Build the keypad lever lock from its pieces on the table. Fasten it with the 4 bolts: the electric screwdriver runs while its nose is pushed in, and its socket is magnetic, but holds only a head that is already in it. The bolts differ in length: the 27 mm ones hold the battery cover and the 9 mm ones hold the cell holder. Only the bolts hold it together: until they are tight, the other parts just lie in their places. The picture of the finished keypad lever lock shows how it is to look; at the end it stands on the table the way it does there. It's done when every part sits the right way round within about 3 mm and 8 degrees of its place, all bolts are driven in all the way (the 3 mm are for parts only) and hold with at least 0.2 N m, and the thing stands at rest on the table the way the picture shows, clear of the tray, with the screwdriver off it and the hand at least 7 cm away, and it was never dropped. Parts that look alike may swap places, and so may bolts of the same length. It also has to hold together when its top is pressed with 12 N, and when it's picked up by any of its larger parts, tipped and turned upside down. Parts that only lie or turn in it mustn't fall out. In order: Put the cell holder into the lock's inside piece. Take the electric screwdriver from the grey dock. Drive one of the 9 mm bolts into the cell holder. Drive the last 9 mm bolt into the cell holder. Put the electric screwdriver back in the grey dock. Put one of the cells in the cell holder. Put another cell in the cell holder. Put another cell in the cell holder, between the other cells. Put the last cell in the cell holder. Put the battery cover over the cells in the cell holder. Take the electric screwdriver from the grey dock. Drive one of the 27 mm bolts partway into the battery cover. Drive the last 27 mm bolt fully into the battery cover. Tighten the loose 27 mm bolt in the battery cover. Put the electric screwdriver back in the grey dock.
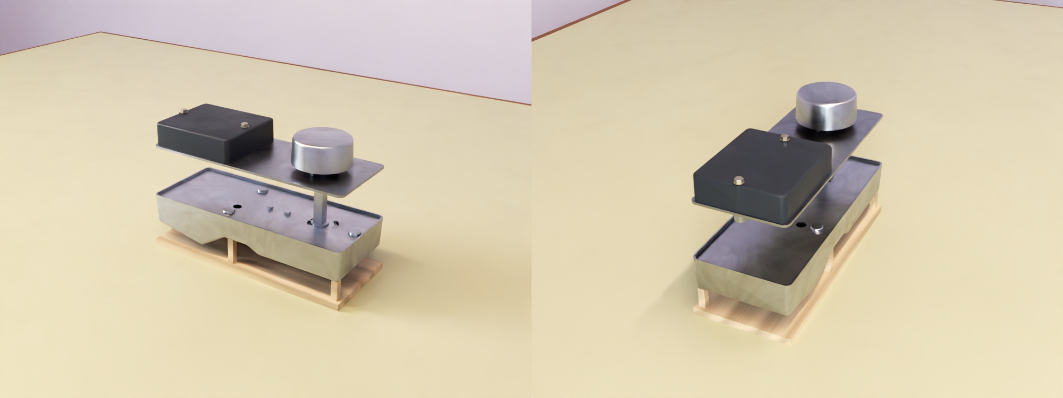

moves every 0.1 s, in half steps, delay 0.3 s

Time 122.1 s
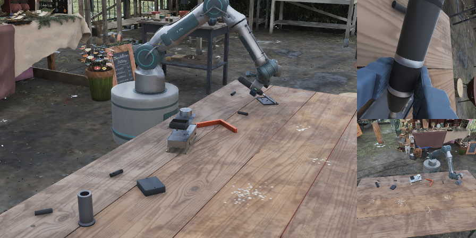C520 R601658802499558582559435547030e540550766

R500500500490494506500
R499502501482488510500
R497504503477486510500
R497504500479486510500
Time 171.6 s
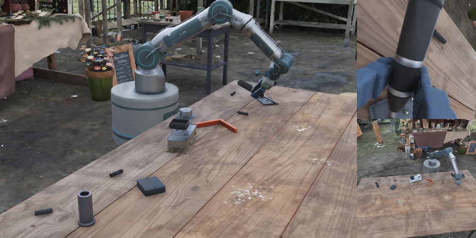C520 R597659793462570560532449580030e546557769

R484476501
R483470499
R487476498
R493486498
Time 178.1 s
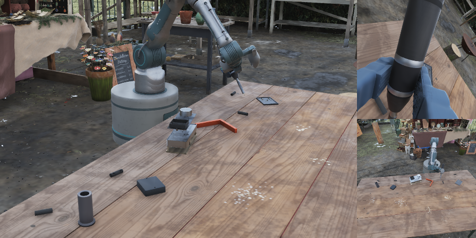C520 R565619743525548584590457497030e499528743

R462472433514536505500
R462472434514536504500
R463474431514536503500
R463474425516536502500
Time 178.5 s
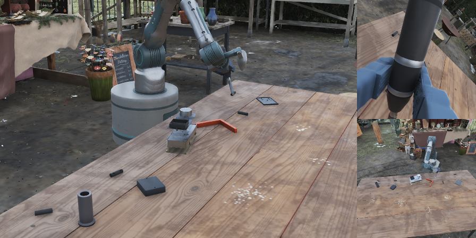C520 R557614729545542579587462470030e489526740

R461476418516534500500
R458476416515534500500
R455474414515536499500
R449470413515536500500
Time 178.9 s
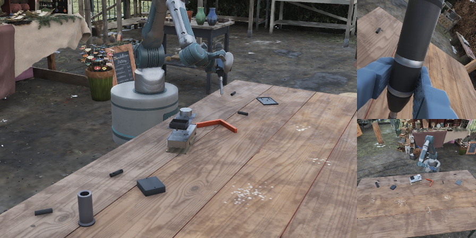C520 R548609711566533568575469442030e481526736

R446468411517536498500
R444470408517534496500
R445476406516532495500
R447484405516530494500
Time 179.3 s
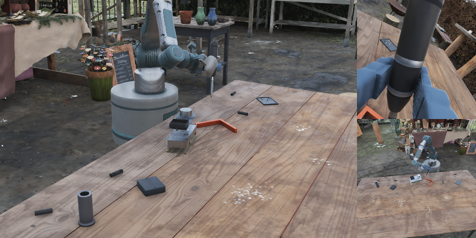C520 R538604693581526552558476422030e473527732

R448490406515530493500
R448494407515528492500
R446496407516526492500
R446502405515524491500
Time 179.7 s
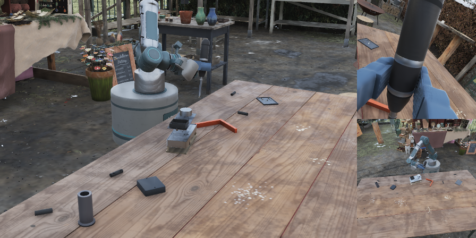C520 R529601676591519538541483410030e465531725

R447510404515524490500
R447518407516522489500
R449522411515520488500
R458528428511516491500
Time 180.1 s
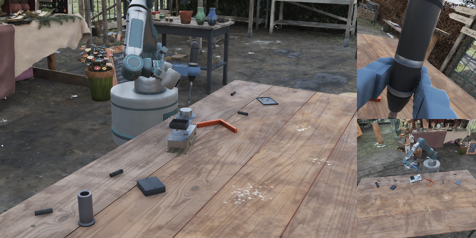C520 R518601656597510523524492403030e458540715

R470536449507510493500
R484538473505506497500
R495540491
R500526500
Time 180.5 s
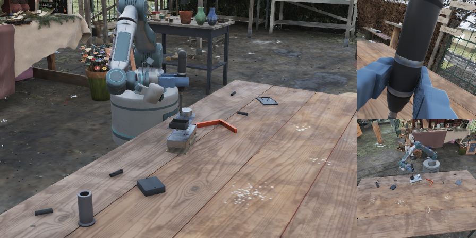C520 R508607639599501512512500401030e452551706

R500510502
R500498502500500500500
R500496504
hold
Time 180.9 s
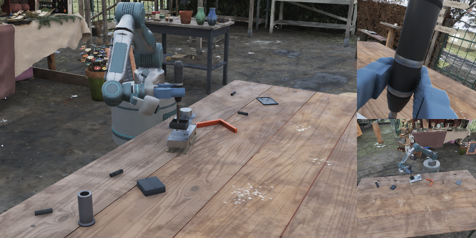C520 R506614636599500510510501401030e452555703

hold
hold
hold
hold
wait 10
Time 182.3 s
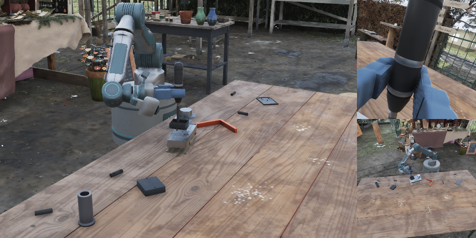C520 R506614636599500510510501401030e452555703

hold
hold
hold
hold
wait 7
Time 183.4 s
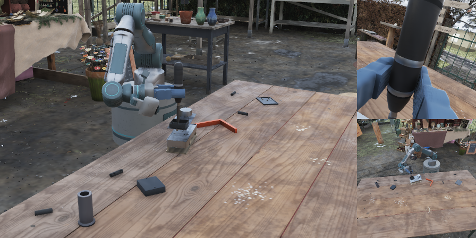C520 R506614636599500510510501401030e452555703

hold
hold
hold
hold
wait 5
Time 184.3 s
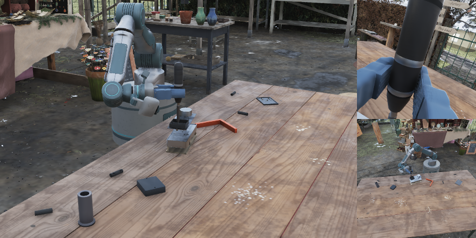C520 R506614636599500510510501401030e452555703

hold
R500498504
R500500502
R500504502
R500504502
R500504504
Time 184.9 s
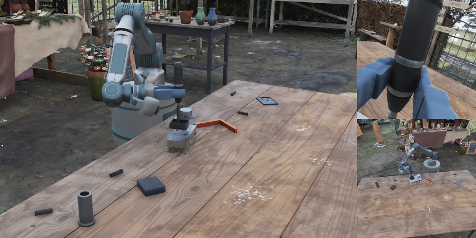C520 R506615636599500510510501401030e452555703

hold
hold
hold
hold
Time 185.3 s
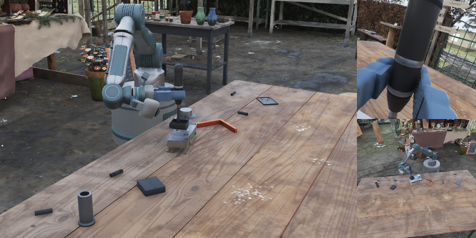C520 R507616636599500510510501401030e452556702

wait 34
R500496502
hold
hold
R500496502
R498498502
hold
R498500504
hold
R500500504
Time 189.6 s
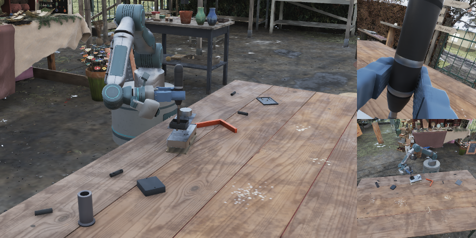C520 R506617636599500510510501401030e452556702

R500496502
hold
hold
hold
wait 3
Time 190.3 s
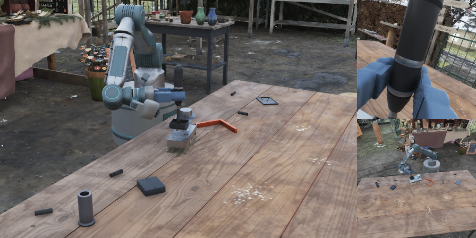C520 R506617636599500510510501401030e452556702

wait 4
R500494504
R500492502
hold
hold
R500498504
hold
R500500504
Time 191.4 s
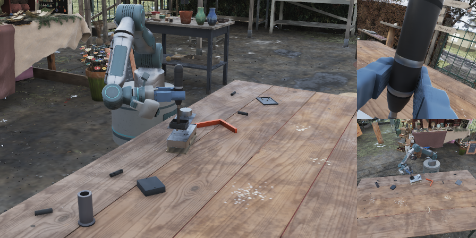C520 R507616636599500510510501401030e452556702

hold
R498500502
R500496502
hold
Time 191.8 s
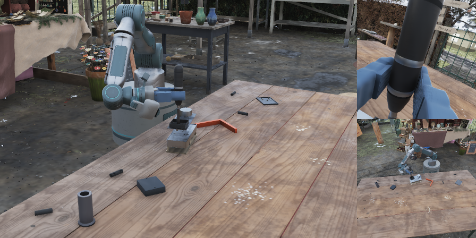C520 R507617636599500510510501401030e452556702

hold
hold
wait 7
R498494504
R498492504
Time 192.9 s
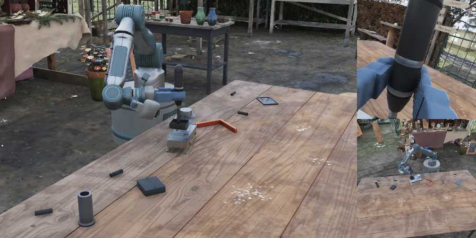C520 R507617636599500510510501401030e452557702

hold
R500496502
R500498502
R500500502
R500500504
R500500504
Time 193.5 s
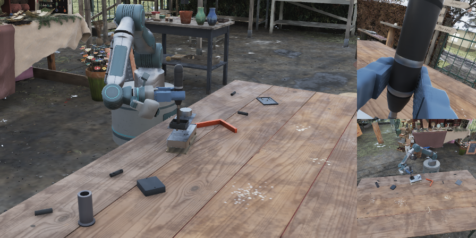C520 R507617636599500510510501401030e452556702

R500500504
hold
R500498502
R500498502
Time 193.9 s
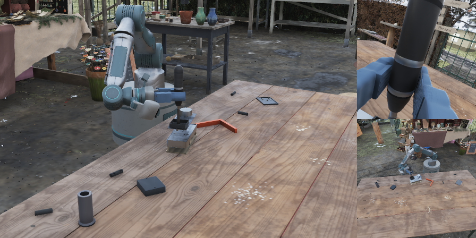C520 R507617636599500510510501401030e452557702

hold
R498500504
R498500504
R500496502
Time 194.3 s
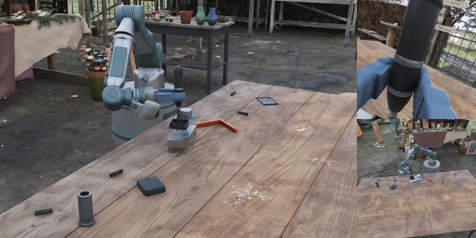C520 R507618636599500510510501401030e452557701

hold
hold
hold
hold
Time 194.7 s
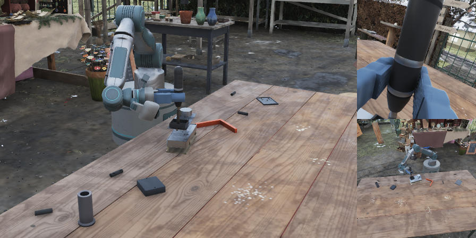C520 R507618636599500510510501401030e452557701

hold
hold
hold
hold
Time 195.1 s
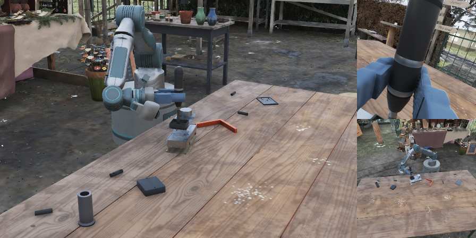C520 R507618636599500510510501401030e452557701

hold
hold
hold
hold
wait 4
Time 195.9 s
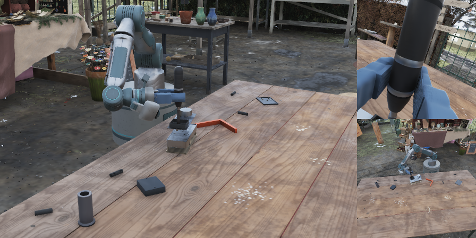C520 R507618636599500510510501401030e452557701

hold
hold
hold
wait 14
R498500504
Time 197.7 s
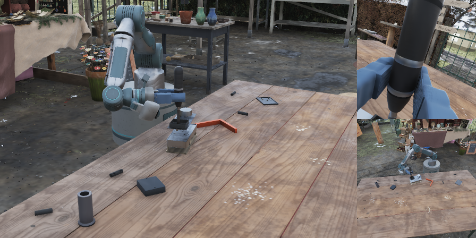C520 R507618636599500510510501401030e452557701

R498504504
R500506504
hold
hold
R500502502
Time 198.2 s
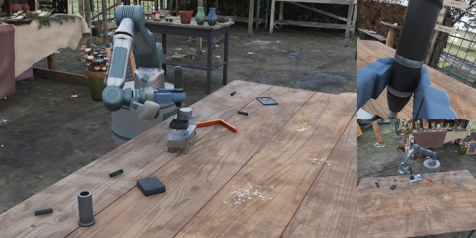C520 R506618636599500510510501401030e451558701

hold
R500504504
hold
R500502504
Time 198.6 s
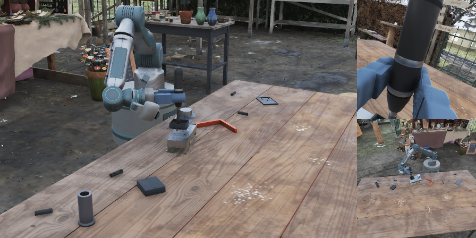C520 R507619636599500510510501401030e451558701

hold
R500502502
hold
R500504504
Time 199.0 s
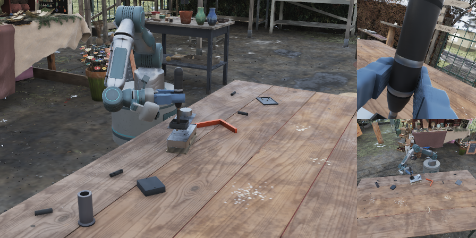C520 R507619636599500510510501401030e451558701

hold
R500502504
hold
R500502502
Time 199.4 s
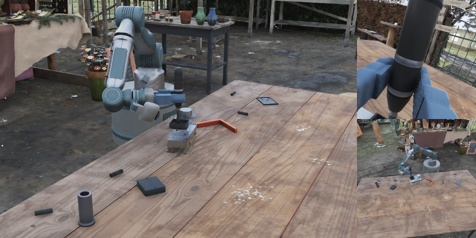C520 R507619636599500510510501401030e451558701

hold
hold
R500504504
hold
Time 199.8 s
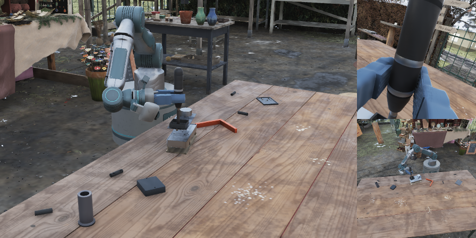C520 R507619636599500510510501401030e451558701

R500502504
hold
hold
R500504502
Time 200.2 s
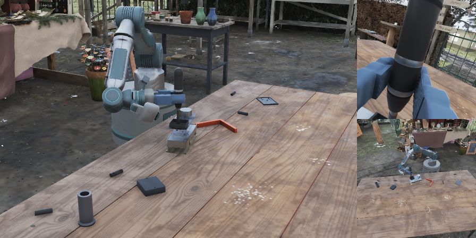C520 R506619636599500510510501401030e451558701

hold
R500502504
hold
R500502504
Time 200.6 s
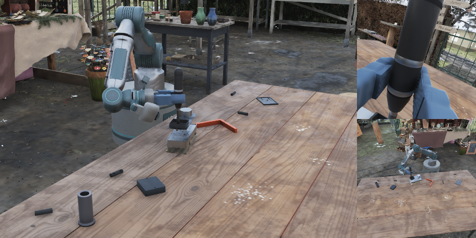C520 R507620636599500510510501401030e451558701

hold
hold
hold
hold
